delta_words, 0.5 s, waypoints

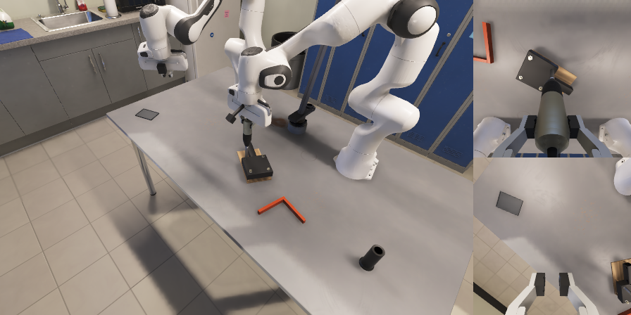R -304 509 1065, 0 97 26, 100 0 -2, 17. L 55 584 804, 0 100 -1, -70 1 72, 36. Camera 841, 1 69 72, 100 -2 0

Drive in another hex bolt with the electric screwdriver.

R right 0 L right 1 down 5 cw 1 close 36
